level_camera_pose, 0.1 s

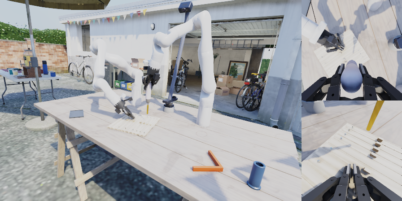R -108 430 1074, 71 70 7, 18 -8 -98, 6. L -2 206 1053, -20 94 27, 80 0 60, 36. Camera 466, 2 27 96, 100 -6 0
R473607518571570507518492402006 L500551513480594527580500560036

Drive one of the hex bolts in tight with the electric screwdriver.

R473609518571570506518491402008 L491553524484594530589500546000
